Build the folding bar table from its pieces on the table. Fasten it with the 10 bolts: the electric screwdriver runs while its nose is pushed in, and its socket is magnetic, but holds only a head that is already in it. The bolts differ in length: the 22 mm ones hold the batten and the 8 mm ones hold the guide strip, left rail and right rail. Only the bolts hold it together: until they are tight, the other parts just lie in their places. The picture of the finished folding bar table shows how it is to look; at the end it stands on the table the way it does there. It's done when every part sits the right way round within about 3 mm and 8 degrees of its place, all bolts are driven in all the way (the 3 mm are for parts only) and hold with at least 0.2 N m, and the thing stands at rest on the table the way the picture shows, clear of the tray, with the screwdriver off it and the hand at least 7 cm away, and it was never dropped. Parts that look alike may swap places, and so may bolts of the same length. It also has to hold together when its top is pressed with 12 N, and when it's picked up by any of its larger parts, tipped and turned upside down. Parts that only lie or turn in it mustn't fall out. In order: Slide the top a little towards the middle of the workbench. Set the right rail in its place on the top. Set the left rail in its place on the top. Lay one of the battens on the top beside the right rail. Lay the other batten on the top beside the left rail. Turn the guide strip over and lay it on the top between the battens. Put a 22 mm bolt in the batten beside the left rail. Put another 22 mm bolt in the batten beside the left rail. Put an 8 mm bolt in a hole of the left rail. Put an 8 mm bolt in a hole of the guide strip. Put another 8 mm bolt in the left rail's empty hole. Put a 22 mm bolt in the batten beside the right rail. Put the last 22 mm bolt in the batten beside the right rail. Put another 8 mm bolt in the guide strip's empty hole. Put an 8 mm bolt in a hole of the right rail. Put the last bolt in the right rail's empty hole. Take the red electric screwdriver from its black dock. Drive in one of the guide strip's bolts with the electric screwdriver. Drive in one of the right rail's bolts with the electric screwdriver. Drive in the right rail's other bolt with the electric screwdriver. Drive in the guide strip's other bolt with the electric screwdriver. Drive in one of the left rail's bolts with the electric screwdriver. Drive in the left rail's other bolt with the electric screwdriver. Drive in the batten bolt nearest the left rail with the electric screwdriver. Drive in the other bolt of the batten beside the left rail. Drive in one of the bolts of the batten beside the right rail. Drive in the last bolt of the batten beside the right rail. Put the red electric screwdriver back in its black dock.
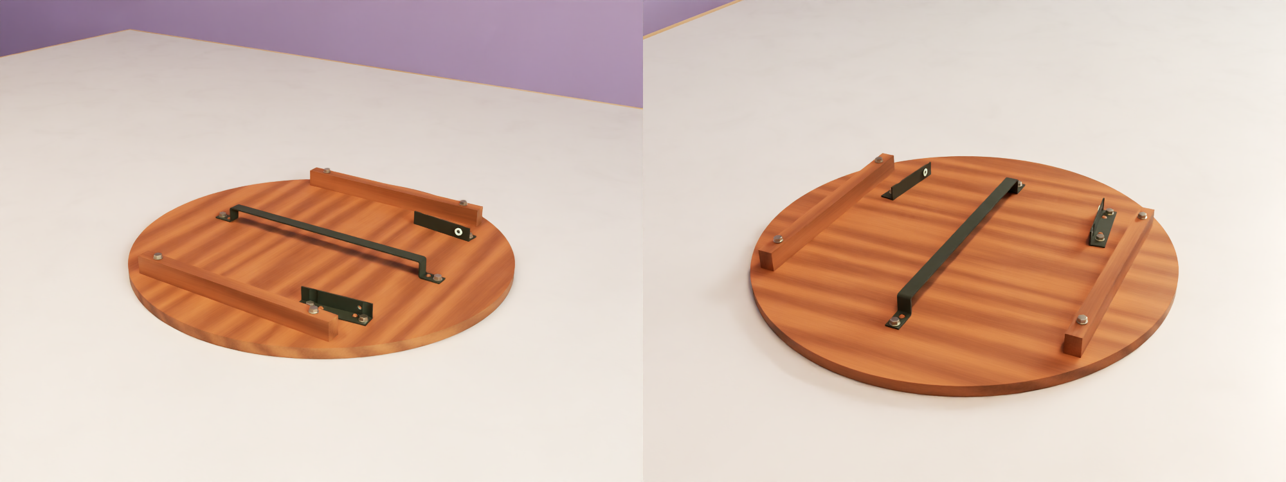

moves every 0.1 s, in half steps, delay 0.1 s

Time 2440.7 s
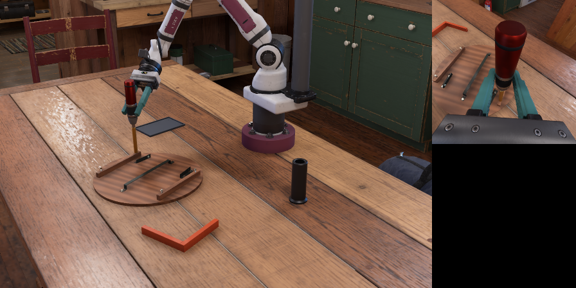C524 R435648629471556422406499534030

R501506472524500500500
R501508470524500500500
R502510468524500500500
R500512467522500500500
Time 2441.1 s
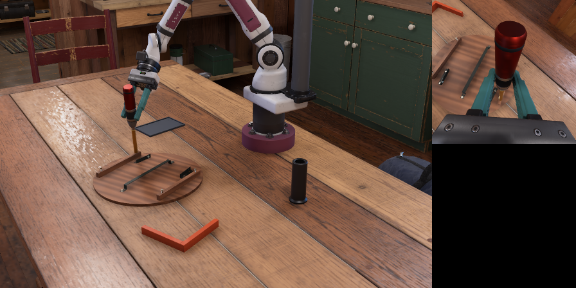C524 R436649623471571436406492534030

R499512469520498500500
R501510472516498499500
R500508478512500500500
R501502484506500501500
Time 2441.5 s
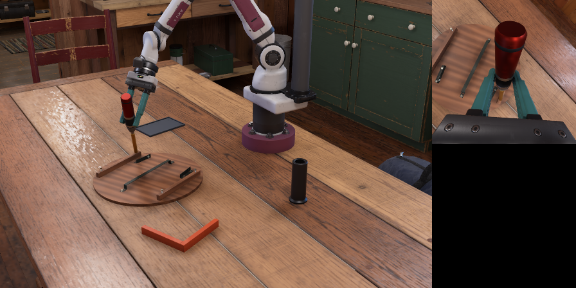C524 R435652617471582450406486531030

R500490490
R495476493
R484468487492500501500
R468472474480500500500
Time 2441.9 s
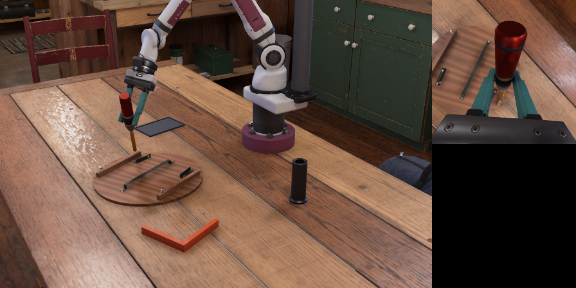C524 R435649615471582450406486531030

R454478463471500501500
R448482460467500500500
R446484460465502500500
R446488462465502502500
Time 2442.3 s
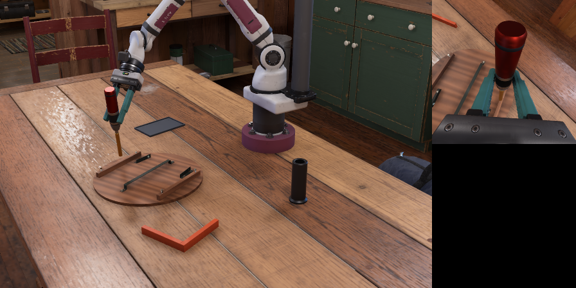C524 R425644607472570434406494533030

R449492466469502503500
R458494472475502502500
R471496481482502501500
hold
